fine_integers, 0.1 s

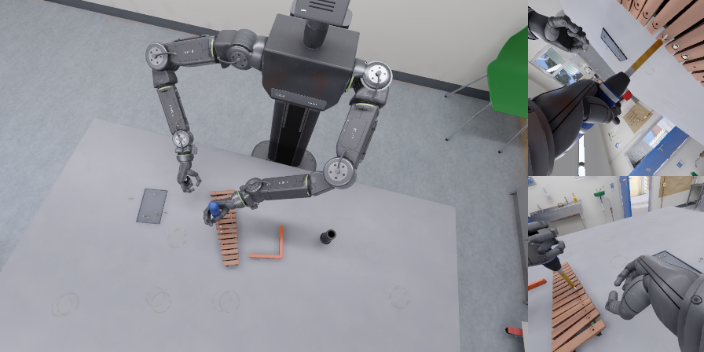R 450 -301 99, 30 71 -64, 88 -46 -10, 4, tips 15 28 91, 15 51 92, 5 36 62, -8 34 56, -18 33 50. L 581 -183 162, 97 -20 -15, 23 95 23, 0, tips 14 -48 100, 18 -58 104, 4 -34 103, -10 -49 102, -24 -47 90. Base. Camera 770 12 1137, -40 -6 -92, -26 96 5
45029,-30064,9942,-21286,-12210,-9170,369,1469,2757,9063,1505,5133,9191,503,3638,6215,-849,3365,5553,-1777,3270,5001,58111,-18350,16189,3695,16774,194,0,1378,-4798,10033,1768,-5844,10390,359,-3362,10263,-1033,-4904,10238,-2375,-4747,9036,0,0,0

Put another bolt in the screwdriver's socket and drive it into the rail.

45005,-30057,9949,-21287,-12214,-9174,340,1475,2783,9070,1501,5130,9184,498,3644,6231,-853,3356,5553,-1759,3281,5000,58133,-18359,16148,3700,16828,189,0,1335,-5958,9445,1767,-5571,10362,463,-2938,10024,-1033,-4901,10240,-2301,-4752,9037,0,9,-1
